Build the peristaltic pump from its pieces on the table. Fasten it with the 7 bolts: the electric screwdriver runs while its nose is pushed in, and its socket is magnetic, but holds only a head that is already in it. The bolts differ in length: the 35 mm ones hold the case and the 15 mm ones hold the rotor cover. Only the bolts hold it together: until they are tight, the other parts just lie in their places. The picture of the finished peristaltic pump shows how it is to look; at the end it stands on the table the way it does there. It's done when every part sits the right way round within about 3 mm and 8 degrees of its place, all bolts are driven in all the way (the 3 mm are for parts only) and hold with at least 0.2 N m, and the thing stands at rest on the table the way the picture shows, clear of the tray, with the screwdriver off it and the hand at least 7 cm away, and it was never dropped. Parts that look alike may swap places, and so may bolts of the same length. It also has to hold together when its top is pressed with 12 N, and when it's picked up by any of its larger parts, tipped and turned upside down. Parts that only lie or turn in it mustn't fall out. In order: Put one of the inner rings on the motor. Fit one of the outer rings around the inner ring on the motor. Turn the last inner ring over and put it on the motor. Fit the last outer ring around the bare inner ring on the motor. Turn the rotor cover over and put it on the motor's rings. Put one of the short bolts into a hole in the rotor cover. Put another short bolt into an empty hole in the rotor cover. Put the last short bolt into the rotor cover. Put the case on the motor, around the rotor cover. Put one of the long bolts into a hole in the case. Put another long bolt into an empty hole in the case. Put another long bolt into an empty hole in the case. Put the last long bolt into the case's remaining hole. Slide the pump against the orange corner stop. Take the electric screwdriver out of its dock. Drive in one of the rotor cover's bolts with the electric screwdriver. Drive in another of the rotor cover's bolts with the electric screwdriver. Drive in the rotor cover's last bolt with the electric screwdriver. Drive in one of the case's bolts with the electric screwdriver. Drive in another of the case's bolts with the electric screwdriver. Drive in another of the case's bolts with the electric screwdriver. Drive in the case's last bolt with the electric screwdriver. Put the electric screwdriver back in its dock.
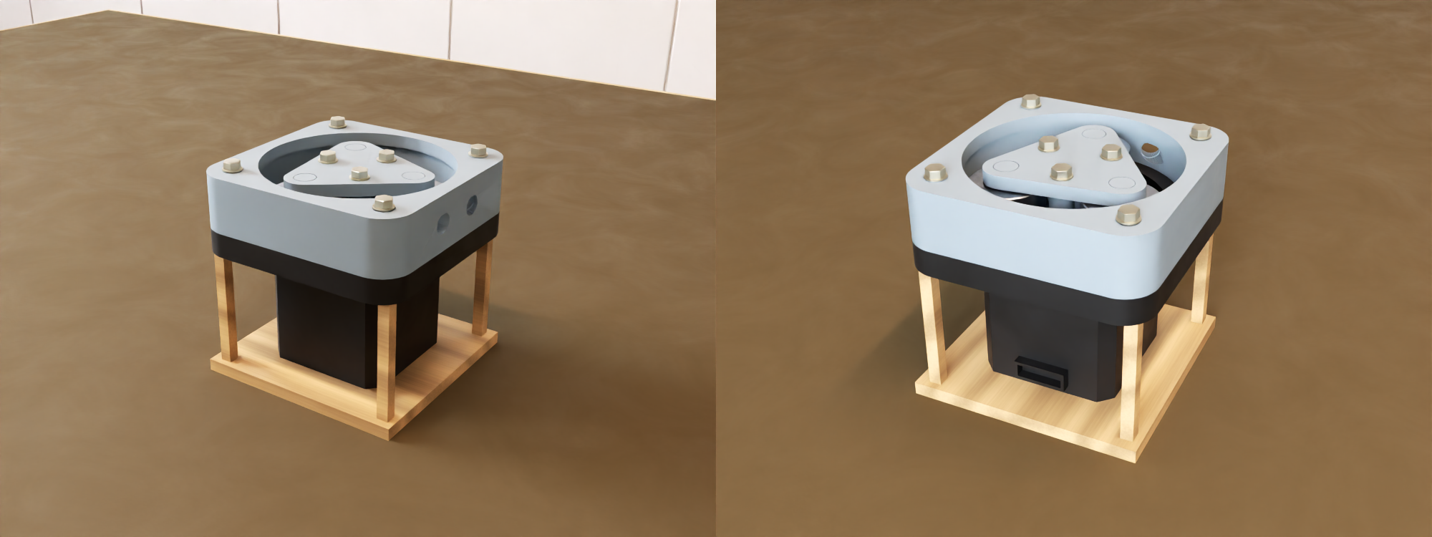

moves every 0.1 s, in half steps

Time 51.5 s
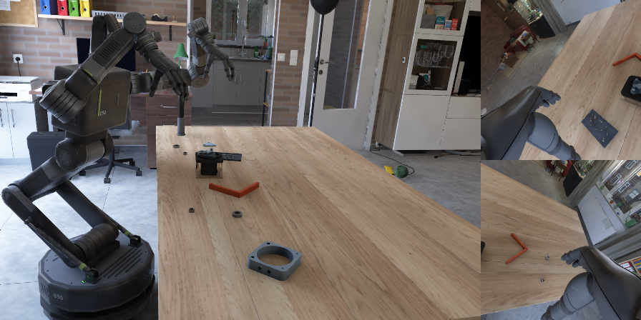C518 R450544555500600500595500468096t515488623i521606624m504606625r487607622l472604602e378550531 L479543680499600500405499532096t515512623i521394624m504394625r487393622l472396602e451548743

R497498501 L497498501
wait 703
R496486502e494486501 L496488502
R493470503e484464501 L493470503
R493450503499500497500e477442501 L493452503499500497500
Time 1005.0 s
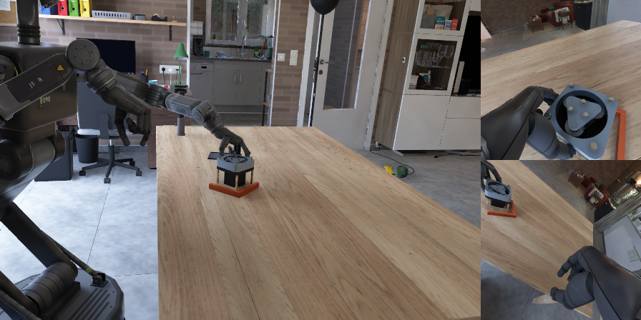C518 R443562481500600501599500517011t515529625i515566625m506543574r490540566l478539560e359551441 L502612600509590458402499478072t512497624i523407625m506412625r490459565l479461558e414564667

hold
hold
hold
hold
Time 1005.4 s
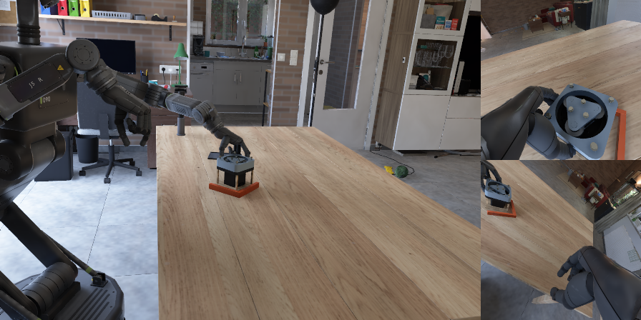C518 R443562481500600501599500517011t515529625i515566625m506543574r490540566l478539560e359551441 L502612600509590458402499478072t512497624i523407625m506412625r490459565l479461558e414564667

hold
hold
hold
hold
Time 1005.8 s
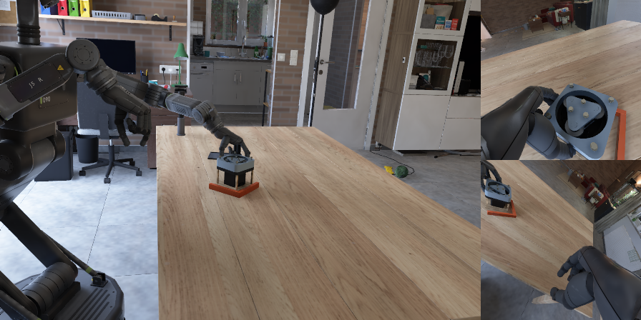C518 R443562481500600501599500517011t515529625i515566625m506543574r490540566l478539560e359551441 L502612600509590458402499478072t512497624i523407625m506412625r490459565l479461558e414564667

hold
hold
hold
hold
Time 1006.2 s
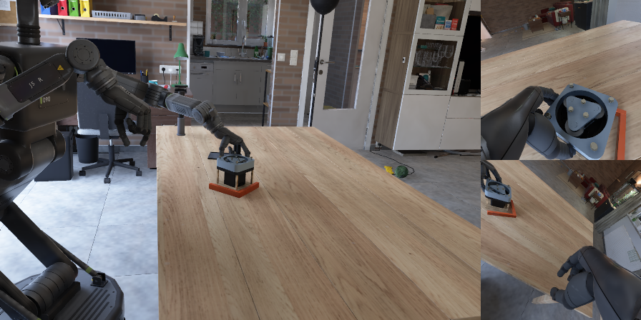C518 R443562481500600501599500517011t515529625i515566625m506543574r490540566l478539560e359551441 L502612600509590458402499478072t512497624i523407625m506412625r490459565l479461558e414564667

hold
hold
hold
hold
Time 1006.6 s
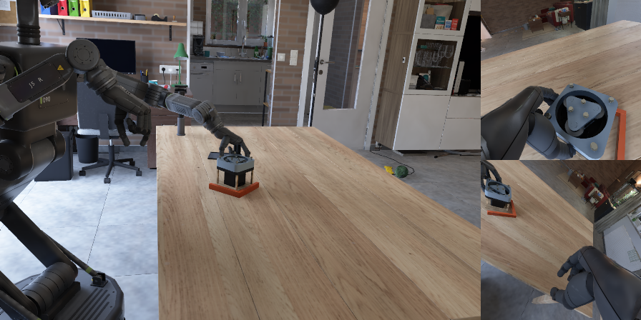C518 R443562481500600501599500517011t515529625i515566625m506543574r490540566l478539560e359551441 L502612600509590458402499478072t512497624i523407625m506412625r490459565l479461558e414564667

hold
hold
hold
hold
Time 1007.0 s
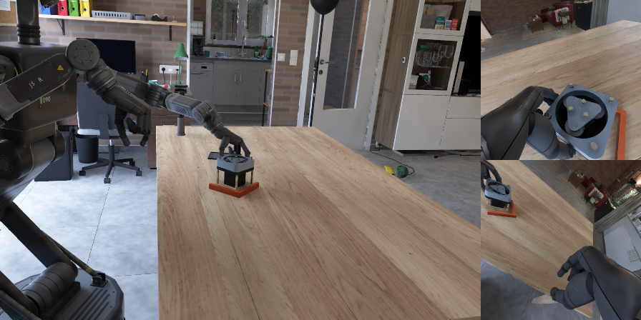C518 R443562481500600501599500517011t515529625i515566625m506543574r490540566l478539560e359551441 L502612600509590458402499478072t512497624i523407625m506412625r490459565l479461558e414564667

hold
hold
hold
hold
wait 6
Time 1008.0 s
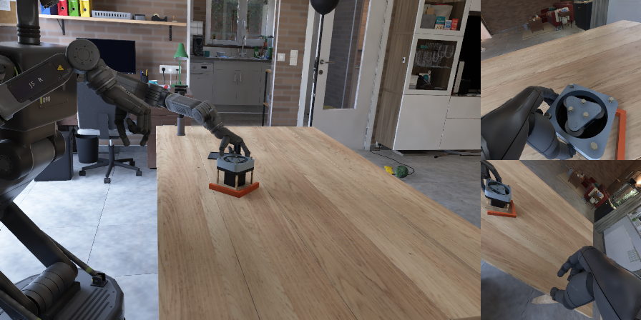C518 R443562481500600501599500517011t515529625i515566625m506543574r490540566l478539560e359551441 L502612600509590458402499478072t512497624i523407625m506412625r490459565l479461558e414564667

hold
hold
hold
hold
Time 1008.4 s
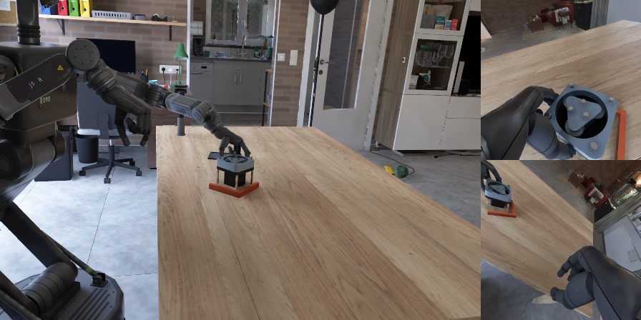C518 R443562481500600501599500517011t515529625i515566625m506543574r490540566l478539560e359551441 L502612600509590458402499478072t512497624i523407625m506412625r490459565l479461558e414564667

hold
hold
hold
hold
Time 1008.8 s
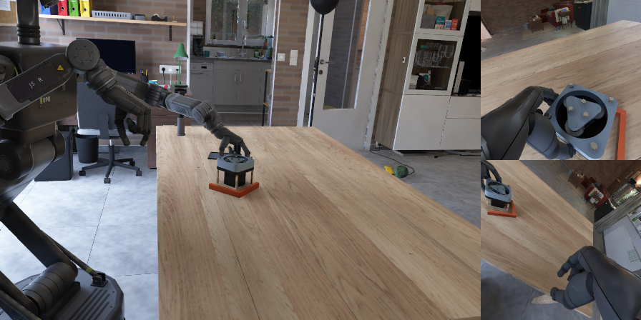C518 R443562481500600501599500517011t515529625i515566625m506543574r490540566l478539560e359551441 L502612600509590458402499478072t512497624i523407625m506412625r490459565l479461558e414564667

hold
hold
hold
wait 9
L495500494
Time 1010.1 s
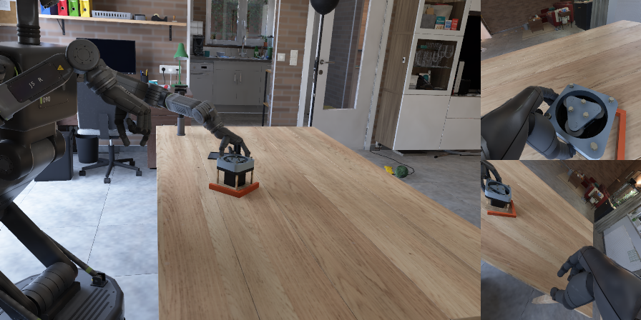C518 R443562481500600501599500517011t515529625i515566625m506543574r490540566l478539560e359551441 L502612600509590458402499478072t512497624i523407625m506412625r490459565l479461558e414564667

L494500491500498500500
L492500487
L491500484499496502500
L491500482499494502500t504497501
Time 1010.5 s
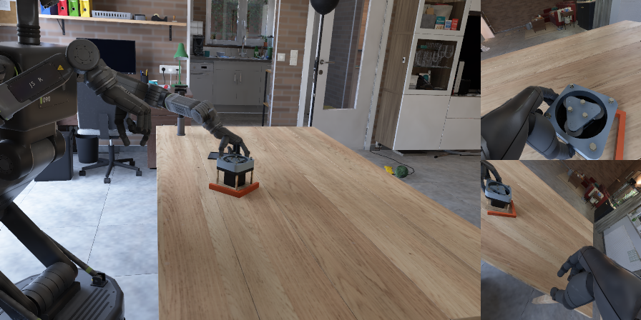C518 R443562481500600500599500517011t515529625i516566625m507543574r490540566l478539560e359551441 L502612599510590458403499475073t511497624i523407625m506412625r490459565l479461558e414565667

L492500480501494503500e507500490
L490502479502494501500
L499498502500500500500
L499500509
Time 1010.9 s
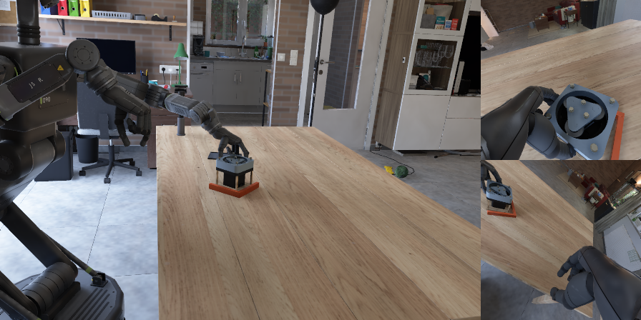C518 R443562481500600501599500517011t515529625i515566625m506543574r490540566l478539560e359551441 L502612598511590459404500473072t513498624i523410625m506413625r490459565l479461558e415565666

Lt502497500
Lt502500500i500499500m500496500
Lt502498500i500502500m500501500
Lm500501500
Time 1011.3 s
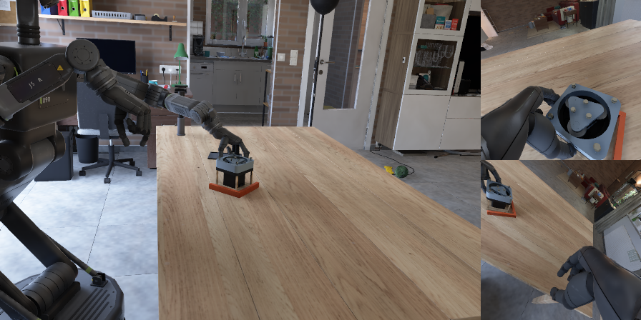C518 R443562481500600501599500517011t515529625i515566625m506543574r490540566l478539560e359551441 L501612599511590458404499473071t514497624i523411625m506412625r490459565l479461558e415565666

hold
hold
L497498498
hold
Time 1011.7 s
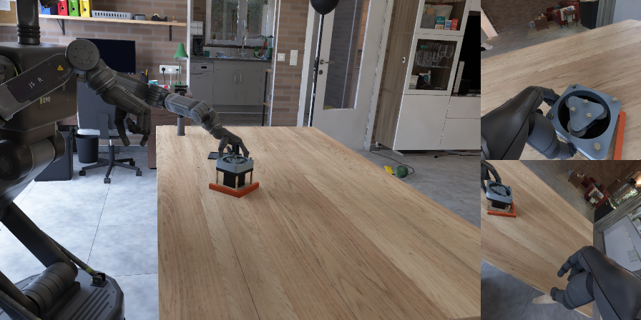C518 R443562481500600501599500517011t515529625i515566625m506543574r490540566l478539560e359551441 L501612599511590458404499473070t514497624i523411625m506413625r490459565l479461558e414565666

Lt501498500
hold
hold
L498498499
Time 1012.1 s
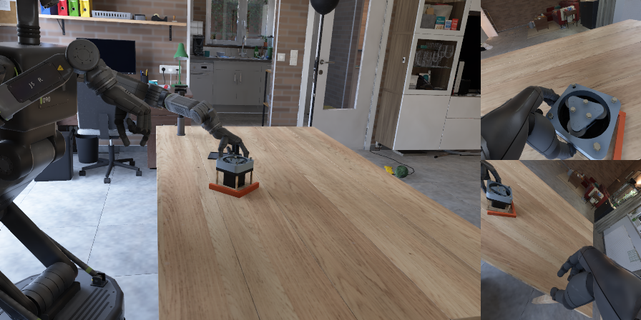C518 R443562481500600501599500517011t515529625i515566625m506543574r490540566l478539560e359551441 L501612599511590458404499473070t514497624i523411625m506413625r490459565l479461558e414565666

hold
hold
hold
hold
hold
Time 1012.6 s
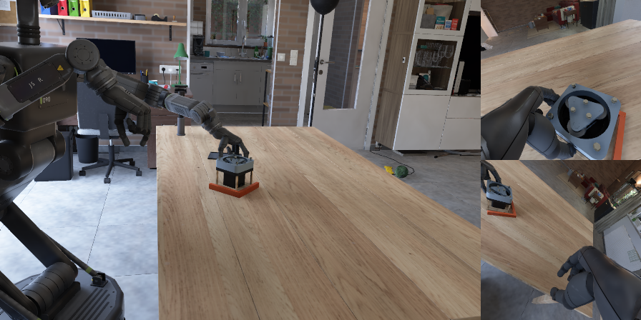C518 R443562481500600501599500517011t515529625i515566625m506543574r490540566l478539560e359551441 L501612599511590458404499473070t514497624i523411625m506413625r490459565l479461558e414565666

hold
hold
hold
hold
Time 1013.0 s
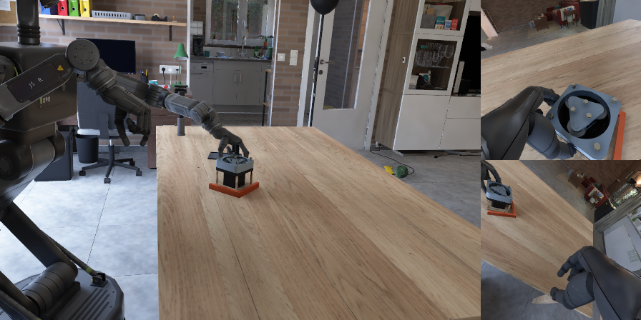C518 R443562481500600501599500517011t515529625i515566625m506543574r490540566l478539560e359551441 L501612599511590458404499473070t513497624i523411625m506413625r490459565l479461558e414565666

hold
hold
hold
hold
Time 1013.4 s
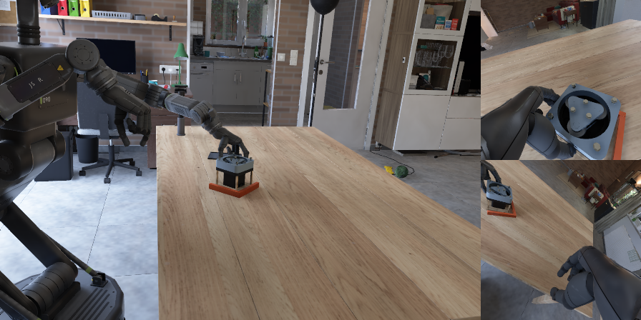C518 R443562481500600501599500517011t515529625i515566625m506543574r490540566l478539560e359551441 L501612599511590458404499473070t513497624i523411625m506413625r490459565l479461558e414565666

hold
hold
hold
hold
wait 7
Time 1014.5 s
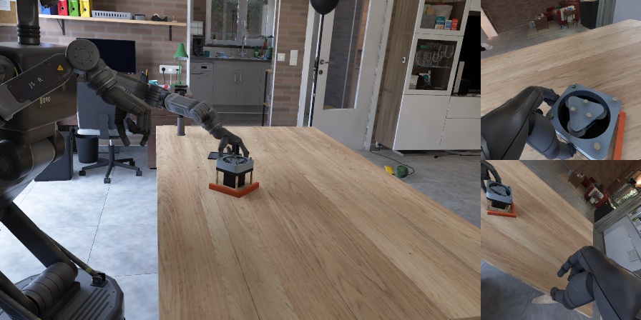C518 R443562481500600501599500517011t515529625i515566625m506543574r490540566l478539560e359551441 L501612599511590458404499473070t513497624i523411625m506413625r490459565l479461558e414565666

hold
hold
hold
hold
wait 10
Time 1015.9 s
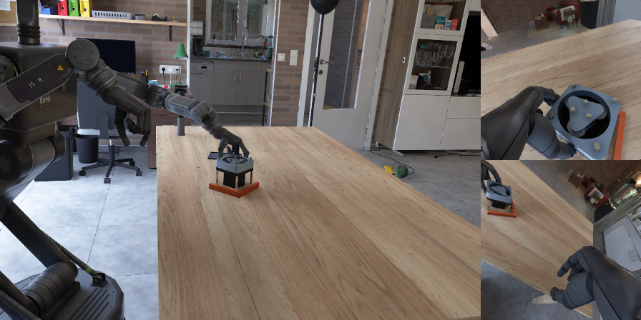C518 R443562481500600501599500517011t515529625i515566625m506543574r490540566l478539560e359551441 L501612599511590458404499473070t513497624i523411625m506413625r490459565l479461558e414565666

hold
hold
hold
hold
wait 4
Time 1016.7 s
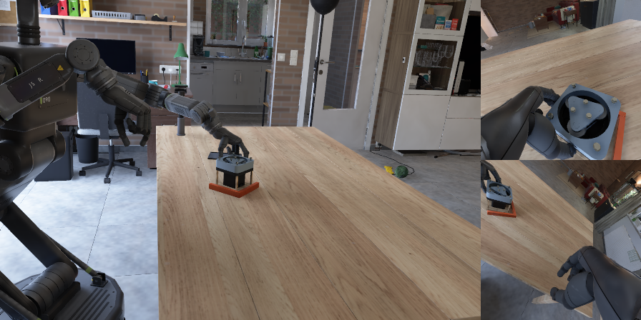C518 R443562481500600501599500517011t515529625i515566625m506543574r490540566l478539560e359551441 L501612599511590458404499473070t513497624i523411625m506413625r490459565l479461558e414565666

hold
hold
hold
hold
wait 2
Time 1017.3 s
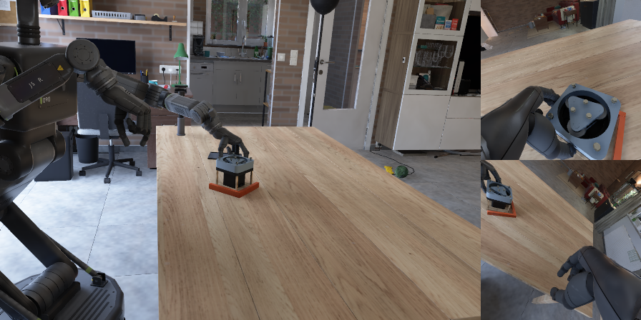C518 R443562481500600501599500517011t515529625i515566625m506543574r490540566l478539560e359551441 L501612599511590458404499473070t513497624i523411625m506413625r490459565l479461558e414565666

hold
hold
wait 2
L497500498500498500500
L497500498500496500500
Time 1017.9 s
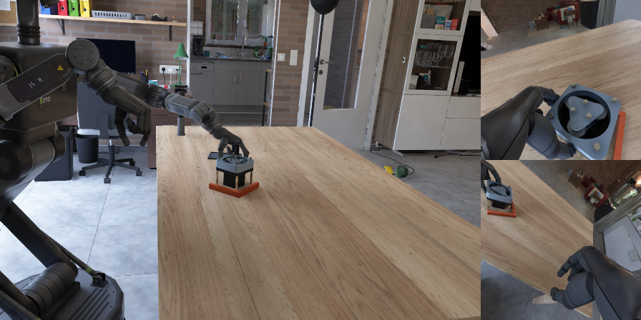C518 R443562481500600501599500517011t515529625i515566625m506543574r490540566l478539560e359551441 L501612598511590458404499473070t513497624i523411625m506413625r490459565l479461558e414565666

L497500493500494500500
L495498489500492500500
L496498485500492500500
L495500482500492500500
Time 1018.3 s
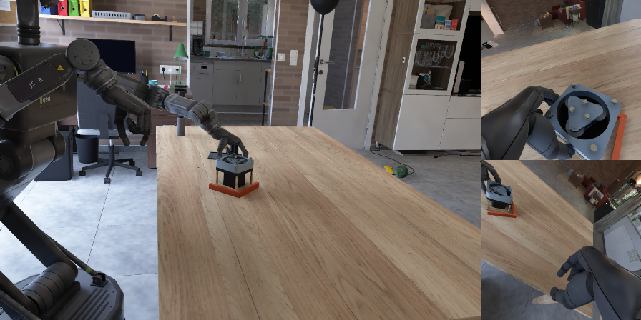C518 R443562481500600500599500517011t515529625i515566625m507543574r490540566l478539560e359551441 L501612598513590459405499467071t511497624i523410625m506413625r490459565l479461558e415565665

L496502481500492500500
L496502481499492502500
L496500481499494502500t505497501
L496502481500496500500
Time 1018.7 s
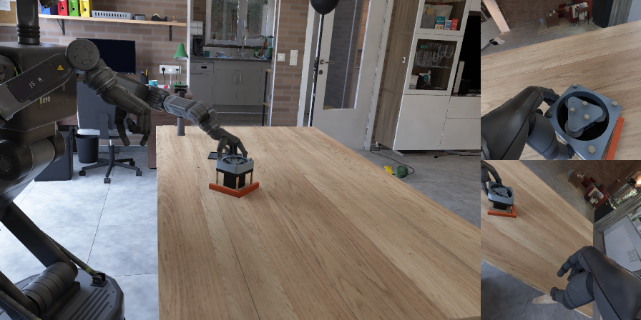C518 R443562481500600501599500517011t515529625i516566625m507543574r490540566l478539560e359551441 L501612595515590460407499462071t510498624i523410625m506413626r490459565l479461558e416566663

L497502483
L498500503
L497498508t504497501
hold
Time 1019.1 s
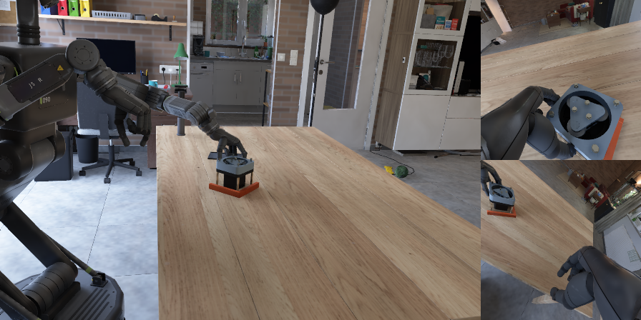C518 R443562481500600501599500517011t515529625i515566625m506543574r490540566l478539560e359551441 L500612595516590460408499462069t513497624i523412625m506413625r490459565l479461558e416567662

hold
hold
Lt502501500i501497501m500496500
Lt501498500i501501501m500499500
